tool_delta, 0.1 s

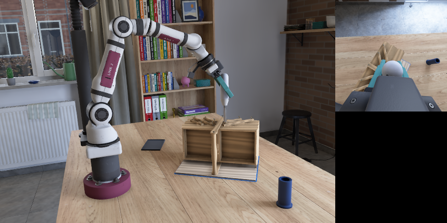R 229 221 1160, 55 84 4, 9 -1 -100, 34. Camera 523, -1 23 97, 100 6 0

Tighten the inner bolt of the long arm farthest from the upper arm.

R498499503501500501467
